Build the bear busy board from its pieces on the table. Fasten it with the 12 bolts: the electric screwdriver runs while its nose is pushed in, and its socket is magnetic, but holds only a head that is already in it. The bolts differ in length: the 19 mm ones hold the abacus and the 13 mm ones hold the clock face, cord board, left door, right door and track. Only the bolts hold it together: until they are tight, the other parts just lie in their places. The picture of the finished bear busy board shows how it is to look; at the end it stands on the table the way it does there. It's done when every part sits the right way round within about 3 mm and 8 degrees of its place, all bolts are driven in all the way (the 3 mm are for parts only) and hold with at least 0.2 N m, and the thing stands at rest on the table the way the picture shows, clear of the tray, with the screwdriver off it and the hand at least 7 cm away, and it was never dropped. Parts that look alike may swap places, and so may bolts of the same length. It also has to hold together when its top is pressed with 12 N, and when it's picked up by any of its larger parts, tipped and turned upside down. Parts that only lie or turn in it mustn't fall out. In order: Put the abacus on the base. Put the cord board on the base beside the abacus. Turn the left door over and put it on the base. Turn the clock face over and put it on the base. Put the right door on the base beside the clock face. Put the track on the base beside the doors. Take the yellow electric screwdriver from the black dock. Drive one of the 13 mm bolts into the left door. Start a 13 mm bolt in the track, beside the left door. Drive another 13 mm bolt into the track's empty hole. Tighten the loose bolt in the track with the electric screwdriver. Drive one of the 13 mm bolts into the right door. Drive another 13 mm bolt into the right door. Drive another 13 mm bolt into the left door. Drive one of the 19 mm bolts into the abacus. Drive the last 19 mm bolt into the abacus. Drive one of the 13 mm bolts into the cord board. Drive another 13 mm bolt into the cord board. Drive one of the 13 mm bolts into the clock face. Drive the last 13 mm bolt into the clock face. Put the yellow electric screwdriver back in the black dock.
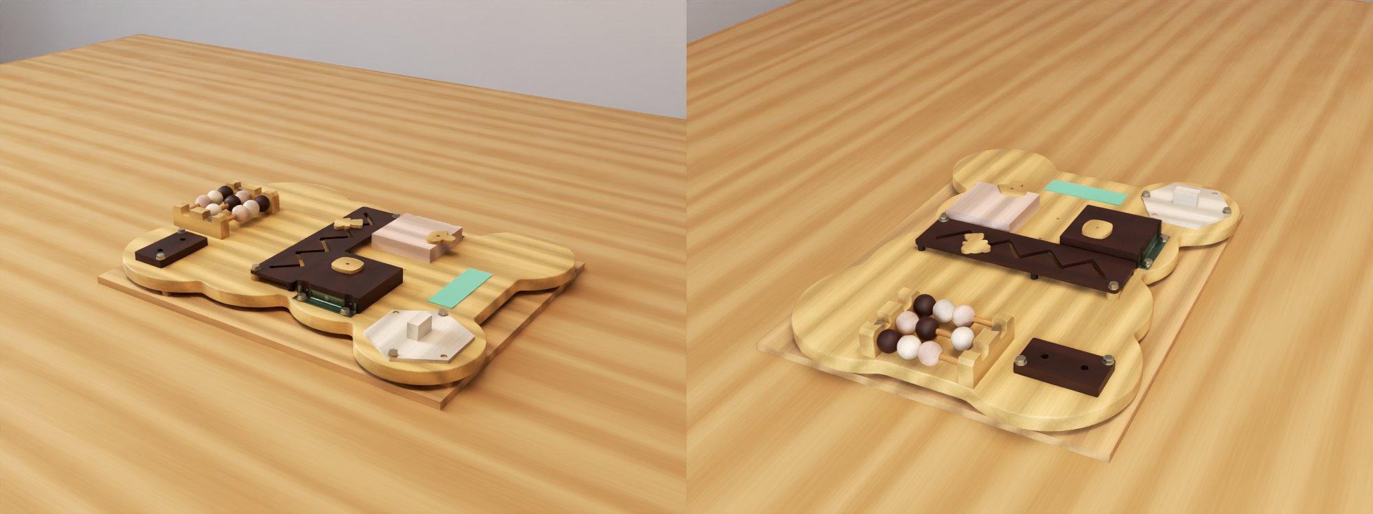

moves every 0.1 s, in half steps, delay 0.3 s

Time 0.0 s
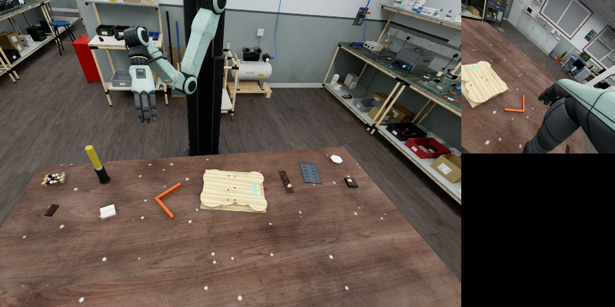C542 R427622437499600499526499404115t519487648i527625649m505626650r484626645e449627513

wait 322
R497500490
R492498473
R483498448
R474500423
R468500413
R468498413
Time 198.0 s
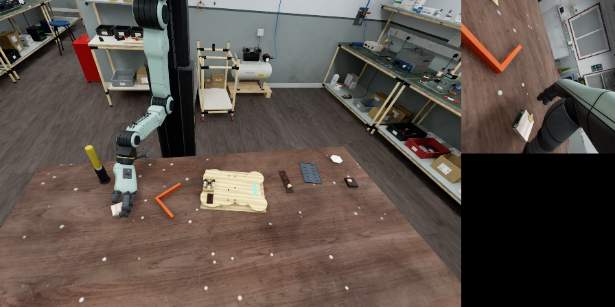C542 R400697375456586474551500414115t519487647i530623650m508625650r486548580e420652498

R496498502500514496500t500512501i500492500m500490500
R498496501498522492500t500511500i501493499m500490500
R497496499497528490500t500511500i501492499m500490500
R496496502496532489500t500510500i500491500m500489501
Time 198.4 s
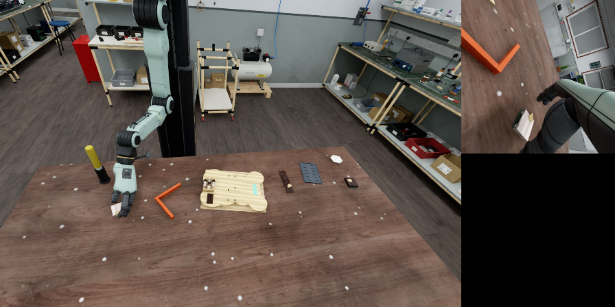C542 R399697375456587476546498411101t519497649i530616651m508619650r486548580e420652498

R496496502496534489500t500506500i500490500m500489500
R498496501498534488500t500505500i500495500m500495500
R496496500498534488500i500496500m500495500
R494496501496532489500t500501500i500500499m500499500
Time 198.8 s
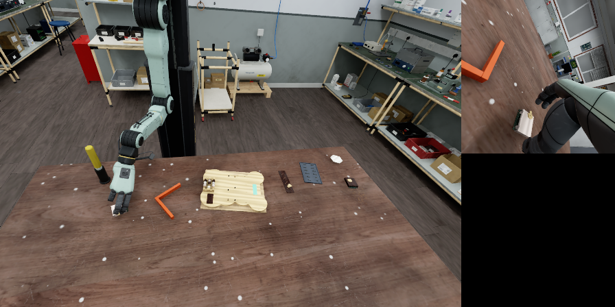C542 R399696376459590484523493403076t520509649i531605650m508605650r486548580e420652498

R496496502496532489500t500506500i500496500m500495500r500500498
R496496502496534489500t501515499i499493500m500492499r500500496
R495496503496534489500t501517499i499491500m500491499
R494498501498534488500t500495500i500501500m500502500r500500502
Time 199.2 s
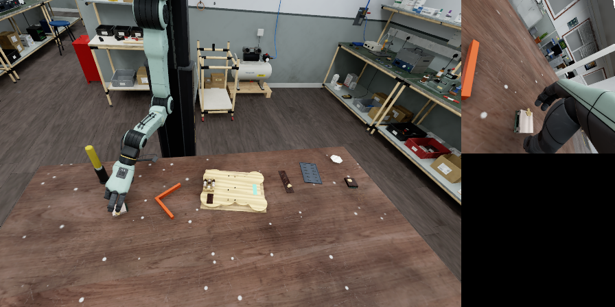C542 R398695376465593491496489401069t520513649i531601650m508601650r486548579e420652497

R494498501498534488500m500505501
R494496501498534488500
R495496503498534488500
R496496502496534489500t500499500
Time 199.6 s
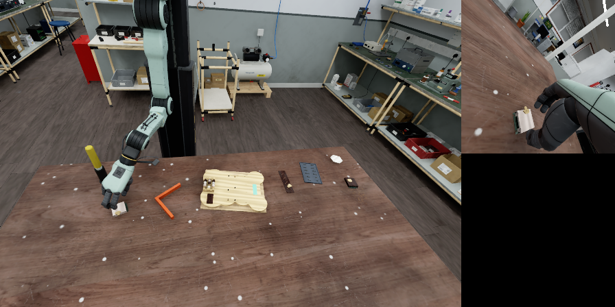C542 R397695377473596496469488406062t520517649i530598650m508598650r486548579e421652494

R496496500496534489500
R494496501498534488500
R495496503499534489500
R495496503499534489500
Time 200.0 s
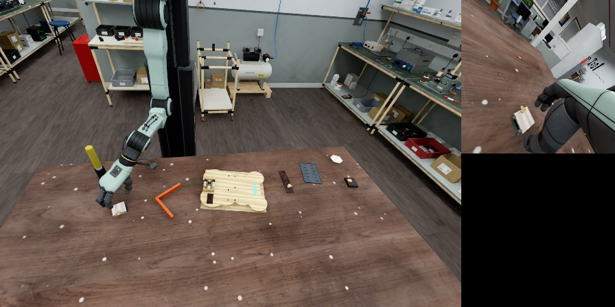C542 R397694378482598499444489418067t520513649i530599650m508599650r486549579e421651490

R495496503498532488500
R495498503496530489500
R495498503498526492500
R496498502499520494500
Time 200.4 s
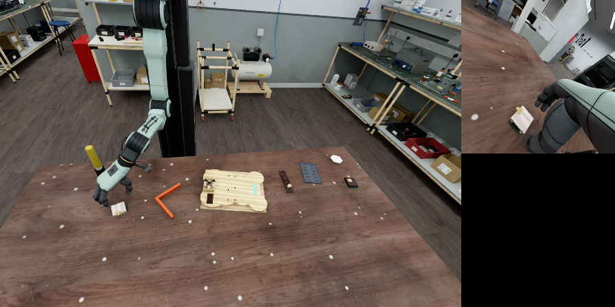C542 R396693378492600501424494436067t520513649i531599650m508599650r486549580e421651486

R498498501500512496500
hold
R500500500
R500500500500500500500
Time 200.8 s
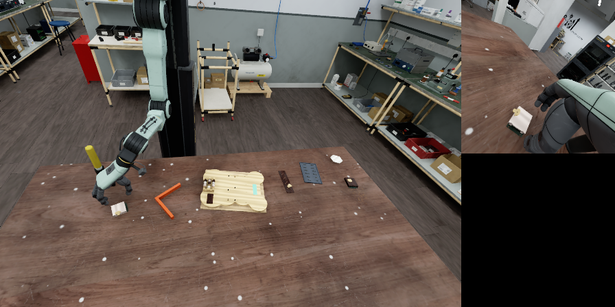C542 R395693379498600500414498449067t520513649i531599650m508599650r486549580e421650483

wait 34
R501508493
R502520483
R503530476
R503536473
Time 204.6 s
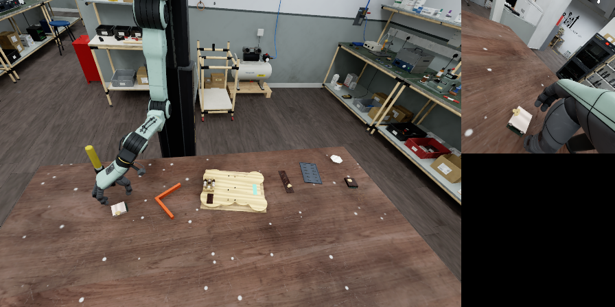C542 R395693379498600500414498449067t520513649i531599650m508599650r486549580e421650482

R502536478
R499532489
R497526499
R499518503
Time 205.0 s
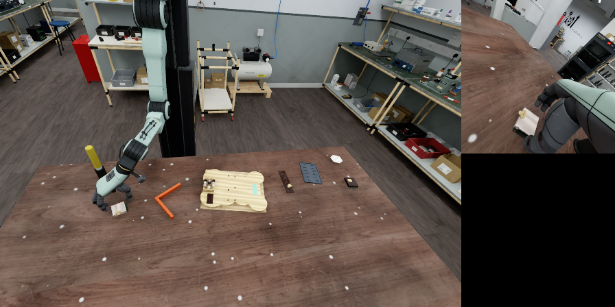C542 R396700373498600500414498449067t520513649i531599650m508599650r486549580e421649478

R499510503
hold
R500500500
hold
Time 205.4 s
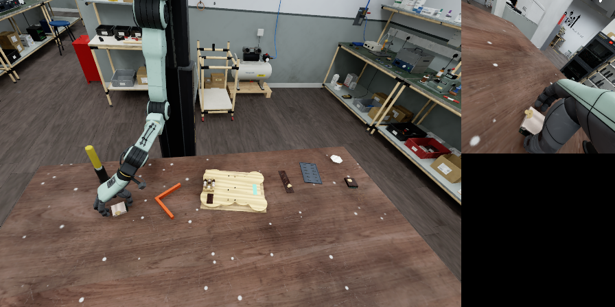C542 R395706373498600500414498449067t520513649i531599650m508599650r486549580e421649478

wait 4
R502502499t500504500i500497500m500496500
Rt500505500i500495500m500495500
Rt500505500i500495500m500495500
Rt500505500i500495500m500494500
Rt500505500i500495500m500494500
Ri500495500m500494500
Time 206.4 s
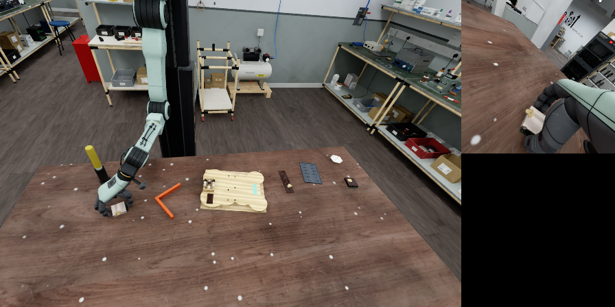C542 R396706373498600500414498449062t519514649i530595650m508595650r486549580e421649478

Rt500505500i500495500m500494500
Rt500504500i500495500m500494500
Rt500505500i500495500m500499500
Rt501503500i500499500m500499499
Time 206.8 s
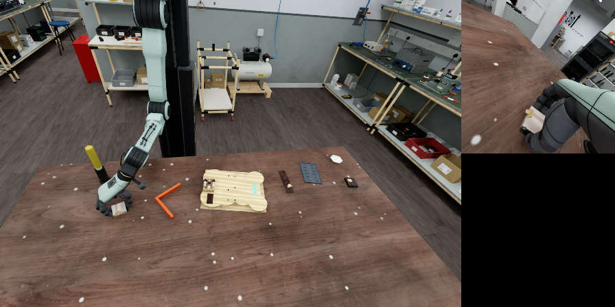C542 R396706373498600500414498449051t519518649i530589650m508588650r486549580e421649478

Rt501508499i500498499m500497498r500500497
Rr500500496
Rt501509499i500496499m500495499
Rr500500497
Rr500500497
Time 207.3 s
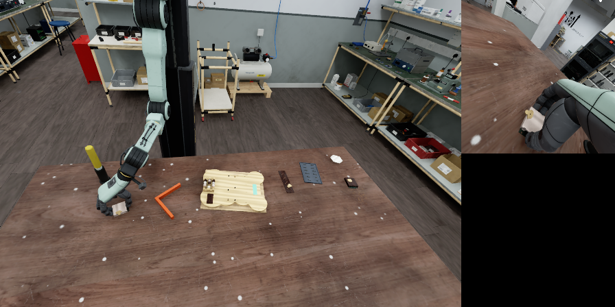C542 R396706373498600500414498449048t519520649i531587650m508586650r486549577e421649478

Rr500500497
Rr500501497
Rr500501497
Rr500501497
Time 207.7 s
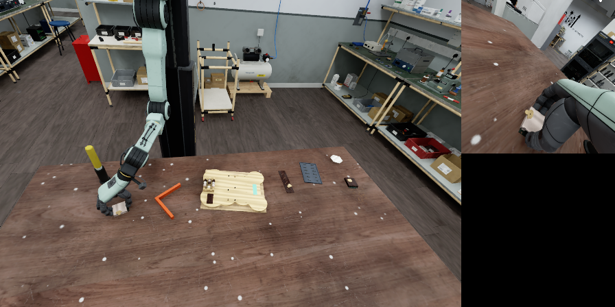C542 R396706373498600500414498449047t519520649i531587650m508586650r486549573e421649478

hold
Rr500501498
Rr500502499
hold
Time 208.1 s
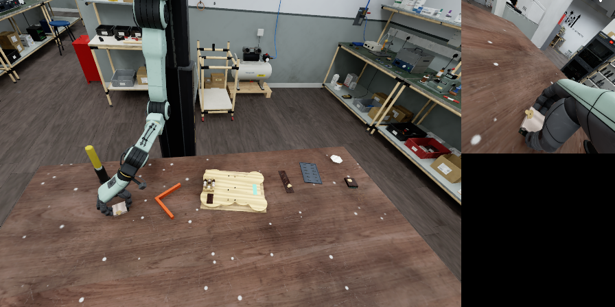C542 R396706373498600500414498449047t519520649i531587650m508586650r486550569e421649478

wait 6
Rm500496499
hold
hold
R499498498
R499484498
R502466499
R506448503
R516440509500498500500
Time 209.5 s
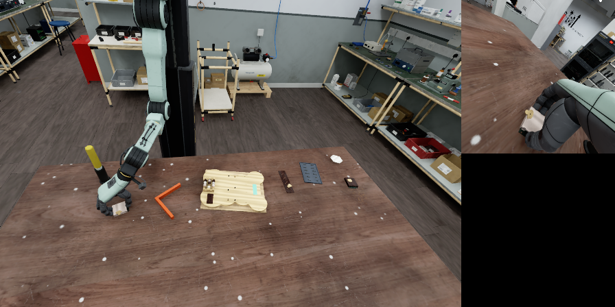C542 R395704372498600500414498449047t520520649i531587650m508586650r486552569e421649478

R546450518501494502500
R574468526502492504500
R592482530502492504500
R598490533503490501500
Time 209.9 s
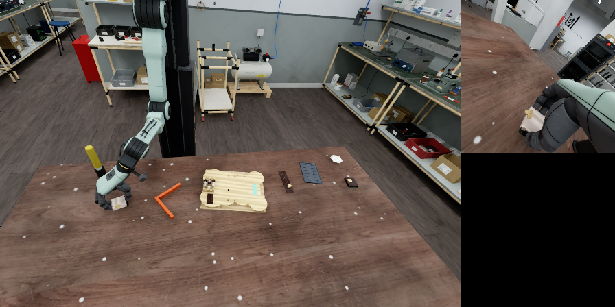C542 R401693375497600499415497447047t520520649i531587650m508586650r486552569e422649479

R602492535503490501500
R600492536501490502500
R601492538501488502500
R600492541503488501500
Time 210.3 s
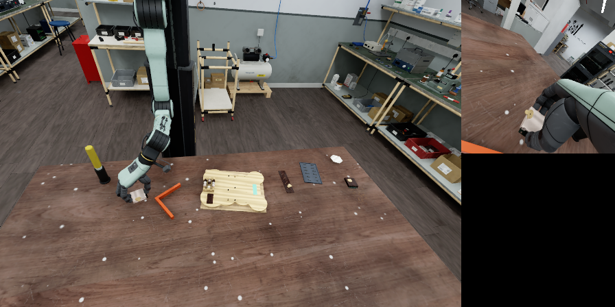C542 R422689382495600500419496441047t520520649i531587650m508586650r486552569e426650485

R599490539503490501500
R600488536504490503500
R601490534503490501500
R601492531503488501500
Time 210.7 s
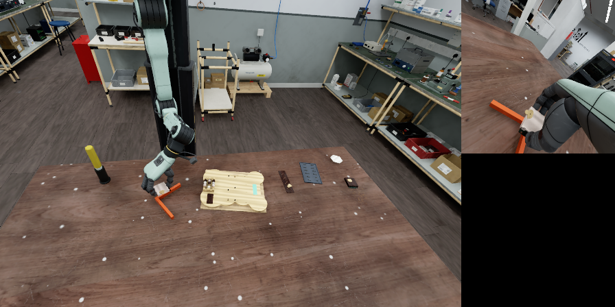C542 R443687390493600499424494435047t520520649i531587650m508586650r486552569e429651488

R602494533503486501500
R602494535502482499500
R601498534504476498500
R600502532503470496500
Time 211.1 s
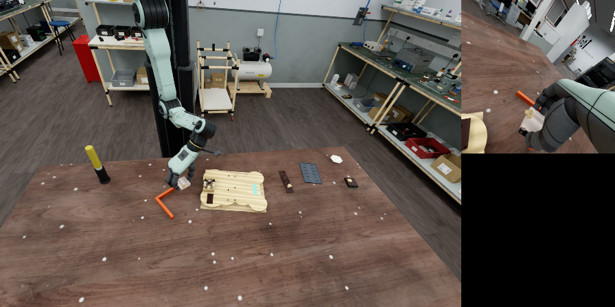C542 R466685398491600500431493428047t520520649i531587650m508586650r486552569e435650486

R599506530502466495500
R597510531503462494500
R598510533503462494500
R597510536502462495500
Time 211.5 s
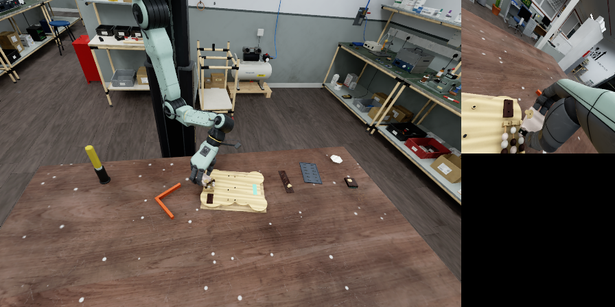C542 R488686405492600499448495415047t520520649i531587650m508586650r486552569e440649487

R599510535502462495500
R600508532501462493500
R598508528501464493500
R587512525502468495500
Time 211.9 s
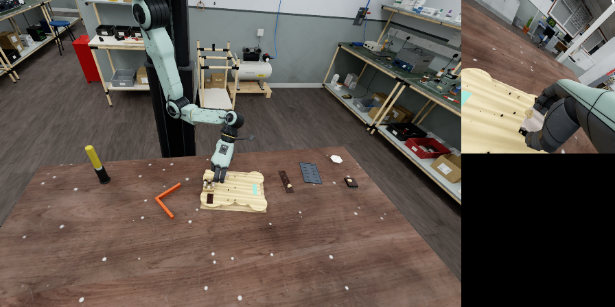C542 R510688412495600498474497403047t520520649i531587650m508586650r486552569e445648488

R562522518502478495500
R535534510500486496500
R514538504501494497500
R504532503
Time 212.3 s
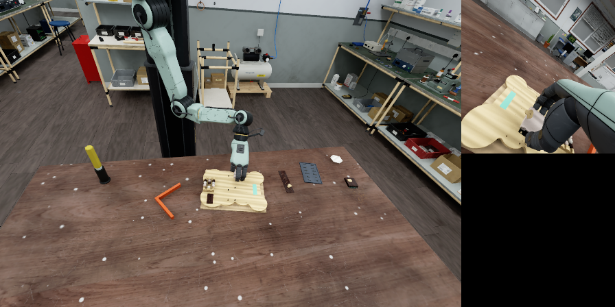C542 R528691418498600498497498400047t520520649i531587650m508586650r486552569e450647488

R502516499
R500504500
hold
hold
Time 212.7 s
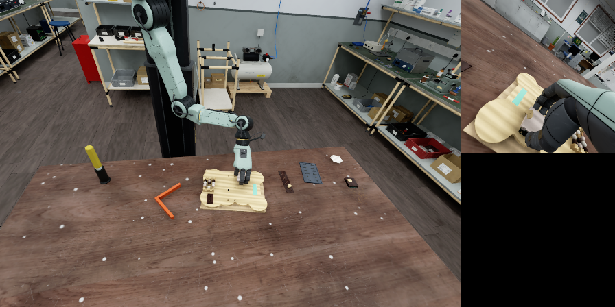C542 R530698418499600499499499400047t520520649i531587650m508586650r486552569e450647488

hold
hold
hold
hold
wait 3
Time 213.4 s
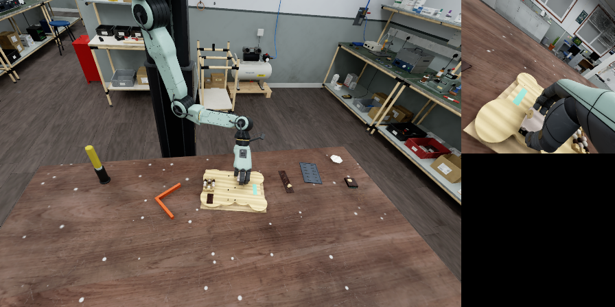C542 R530698418499600499499499400047t520520649i531587650m508586650r486552569e450647488

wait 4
R499504498500498500500
R498512496502498499500
R498516496502498499500t500509499
R499510498
R497504499
R496502500
hold
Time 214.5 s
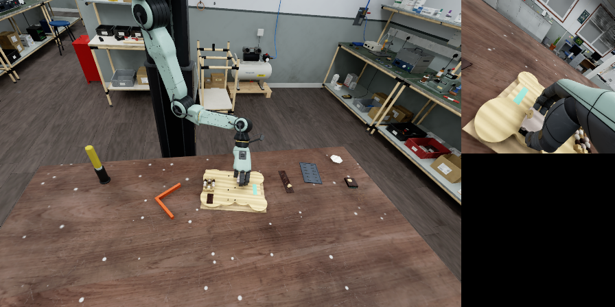C542 R530700418499600500501500400047t520520649i531587650m508586650r486552569e449647488

R497502499
R498502496
hold
R501502497m500497500
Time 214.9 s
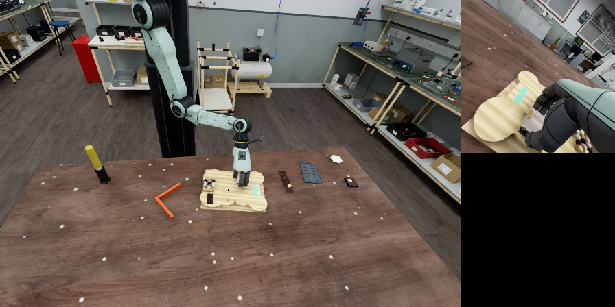C542 R529700417500600499501499400047t520520649i531587650m509586650r486552569e449647488

R504502498
Ri499497500
R503502501
R501502502
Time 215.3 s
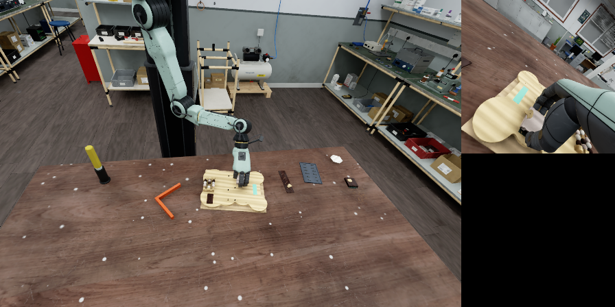C542 R529701417500600500501500400047t520520649i531587650m509586650r486552569e449647488

R498502501
hold
R496504500
R496504497
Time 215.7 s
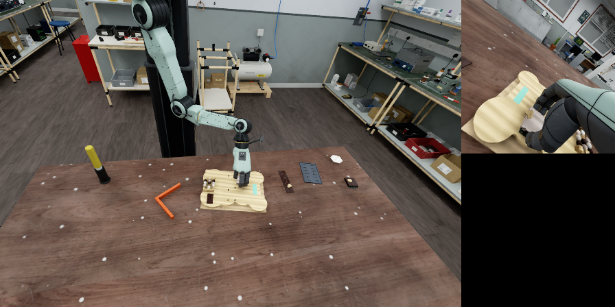C542 R529701417500600499501499400047t519520649i530587650m509586650r486552569e449647488

hold
hold
hold
hold
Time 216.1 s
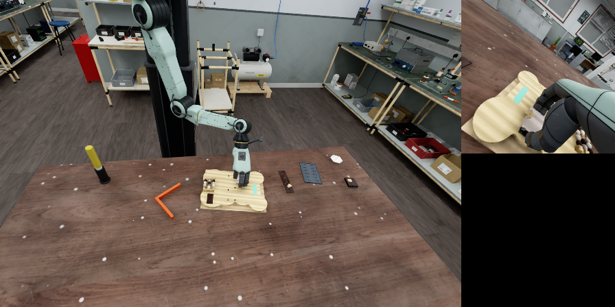C542 R529701417500600499501499400047t520519649i530587650m509585650r486552569e449647488

hold
hold
hold
hold
hold
hold
R499504498
hold
hold
Rt500509499
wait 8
R500502500t500506500i500498500m500498500
Rt500502500i500499500m500499500
Rt500499500i500501500m500501500
Ri500503500m500502500r500499501
Rt500497500m500503500
Rt500497500i500503500m500504500
Rt500495500i500505500m500506500
Rt500494500i500506500m500506500
Rt500494500i500506500m500505500
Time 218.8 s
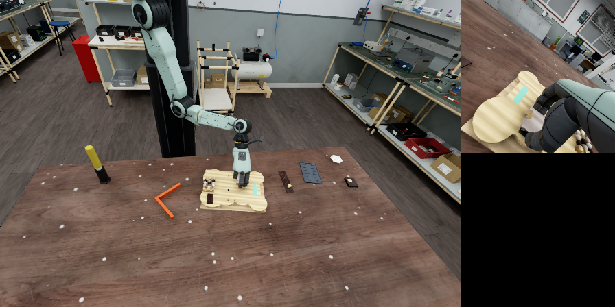C542 R529701417500600499501499400051t519518649i530589650m509587650r486551569e449647488

Rt500498500
Rt500501500m500503501
Rt500503500m500502501
Rt500504500
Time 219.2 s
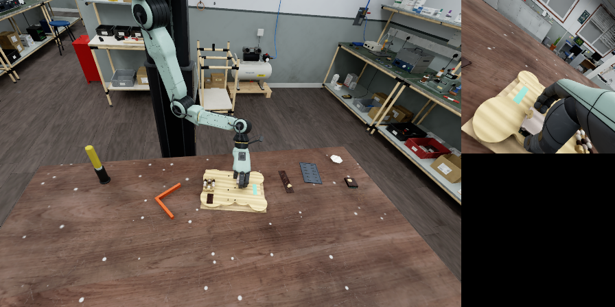C542 R529701417500600499501499400062t519513649i530595650m509593650r486551569e449647488

R499502498i500499500m500501501
Ri500498500
Rt500504500m499500500r500498510
Rt500507499i500497499m499499499r500498507
Ri500498500r500500502
Rt500504500m500496500r500500497
Rt500499500i500502500m500503500r500499504
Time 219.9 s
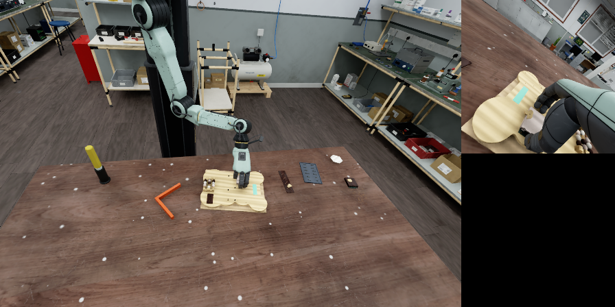C542 R529701417500600499501499400057t519517649i530594650m508592650r486549575e449647488

Ri500502500
Rt500499500i500503500m500504500
Ri500501500
hold
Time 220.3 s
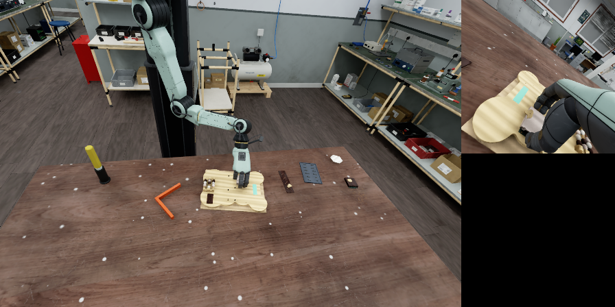C542 R529701417500600499501499400055t520518648i530593650m508592649r487548577e449647488

hold
Rt500501501
Ri501501501
hold
Ri500499500
hold
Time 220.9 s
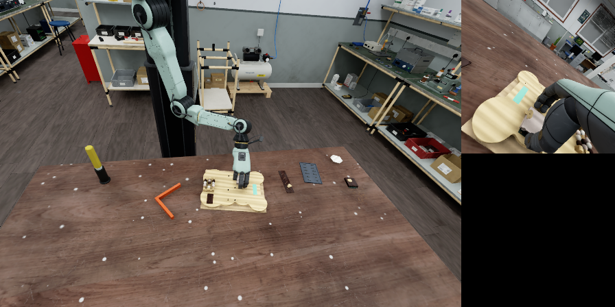C542 R529701417500600500501500400058t520518649i531595650m508594649r486548580e449647488

hold
Rt500501499
hold
hold
Ri500501500
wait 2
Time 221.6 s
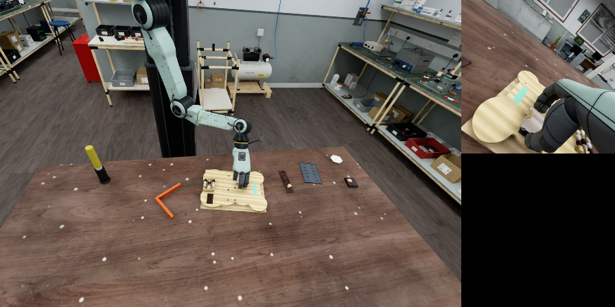C542 R529701417500600500501500400057t520517648i531594650m508594649r486548580e449647488

hold
hold
Rt499502500
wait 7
Ri500501500
hold
hold
Rt500502501
Ri500501501
hold
Ri500499500
hold
Rt500501499
hold
hold
hold
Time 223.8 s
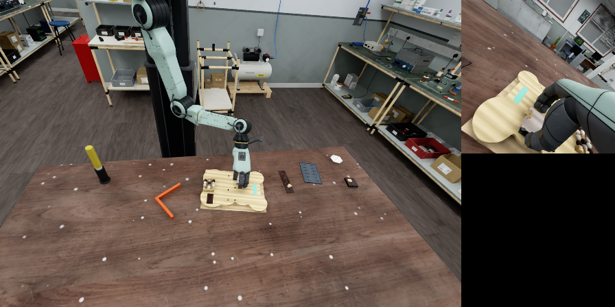C542 R529701417500600500501500400057t519518649i531594650m508594649r486548580e449647488

Rt500502500
hold
hold
Ri500501500
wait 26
Ri501501500
hold
hold
hold
hold
R500500500i499500500
R500490500
R502474499
R503458501
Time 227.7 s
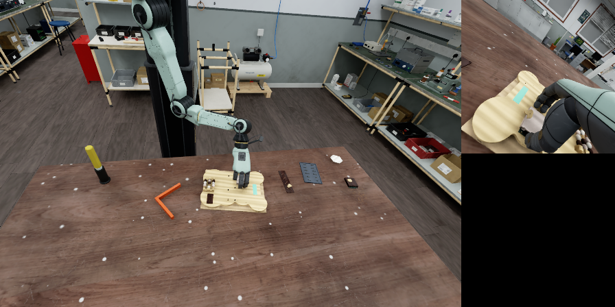C542 R529701417500600500501500400057t519518649i531595650m508594649r486548580e449647488

R501450502t500499500
R500456500
R499468498
R499484498
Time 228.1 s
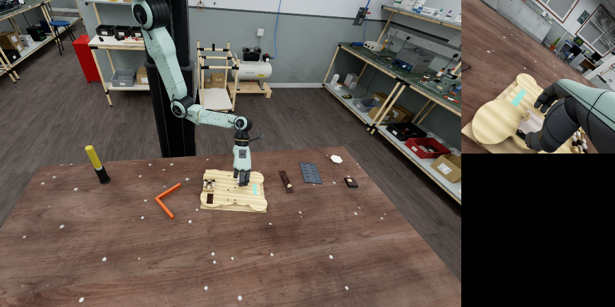C542 R529694417500600499501499400056t519519649i531595650m508594649r486548580e450647488

hold
hold
hold
R500498500
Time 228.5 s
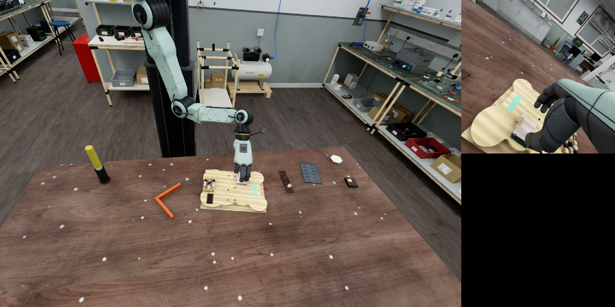C542 R529688417500600499501499400057t519518649i531595650m508594649r486548580e450646488

hold
R500500500
R501500502 B498500503
R507500508500498500500 B494500510
R514500517500496500500 B489500517
R519498522500496500500 B484500522
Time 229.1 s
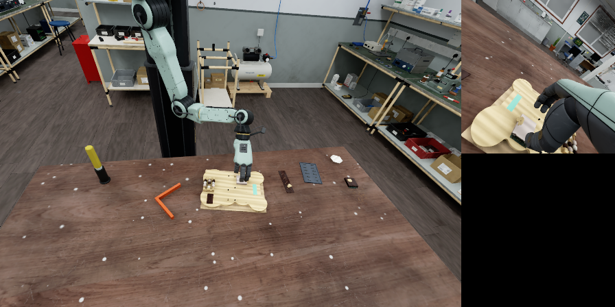C542 R529688417500600499501499400057t519518649i531595650m508594649r486548580e451646488

R519498522500496500500 B479500527
R517500523500494500500 B475500533
R514500522500494500500 B472499539
R515500524500496500500 B469499545
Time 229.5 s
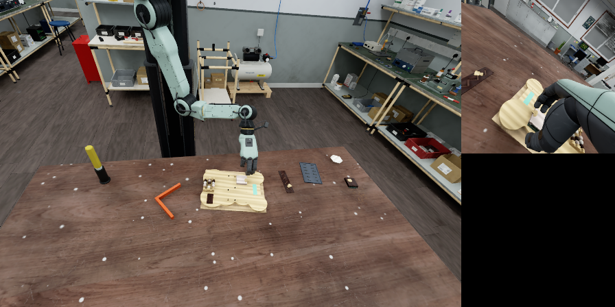C542 R540688435500600500511500401057t519518649i530595650m508594649r486548580e455646498

R515500524500496500500 B466499549
R512498521499496498500 B464499553
R510498522499496498500 B461499558
R507498521500496500500 B460498561
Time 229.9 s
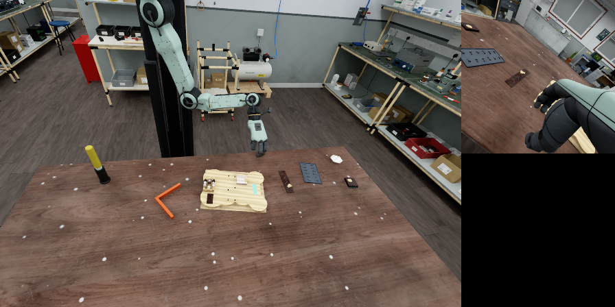C542 R554689471499600500529500404057t519518649i530595650m508594649r486548580e458646519

R505498518500496500500 B459498564
R504500511 B459498563
R500500504 B460498563
B461498562
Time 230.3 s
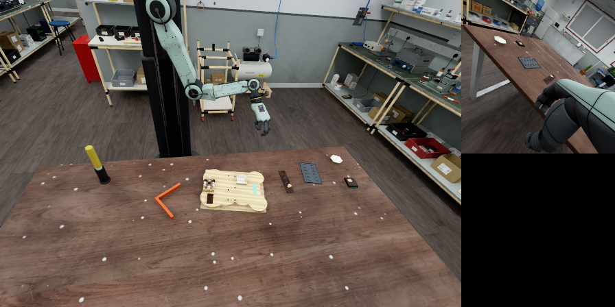C542 R561688520500600499549500413057t519518649i530595650m508594649r486548580e458646545

B462498560
R499500494 B464498557
R499500489 B466499553
R499500482500502500500 B469499549
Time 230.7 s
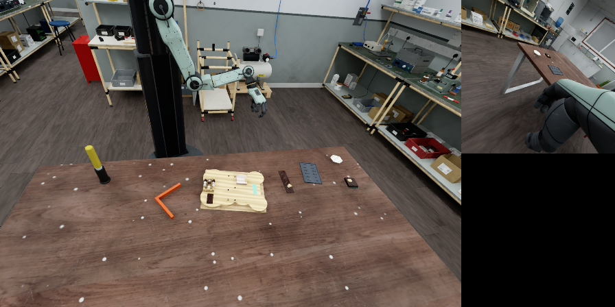C542 R558688567500600499566499425057t519518649i530595650m508594649r486548580e451645570

R499500478500504500500 B473499545
R501500477502504499500 B477499538
R502500471502506499500 B481500530
R502500467500506500500 B485500524
